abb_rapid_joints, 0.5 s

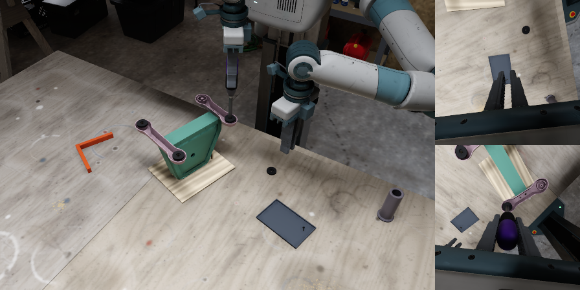R joints 101 12 -91 112 -80 88 -21, 467 41 346, 0 0 -100, -85 -52 0, 33. L joints 69 48 -66 118 -99 104 -37, 530 252 248, 0 0 -100, -97 22 0, 12. Torso joints 777. Base. Camera 1258 484 976, -61 -37 -70, -53 85 0
T_ROB_R: MoveAbsJ [101.2,12.2,-90.5,112.3,-79.5,87.6,-21.3], vmax, fine, tool0;
T_ROB_R: g_MoveTo 33.2;
T_ROB_L: MoveAbsJ [69.0,48.0,-65.9,118.2,-99.0,103.6,-36.7], vmax, fine, tool0;
T_ROB_L: g_MoveTo 11.7;
Set_torso [777.0];
Set_base [0.0,0.0,0.0];

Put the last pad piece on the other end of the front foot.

T_ROB_R: MoveAbsJ [100.9,12.1,-90.9,112.4,-79.9,87.4,-21.0], vmax, fine, tool0;
T_ROB_R: g_MoveTo 23.2;
T_ROB_L: MoveAbsJ [69.1,48.0,-65.9,118.1,-99.0,103.6,-36.7], vmax, fine, tool0;
Set_base [0.0,-0.1,0.0];
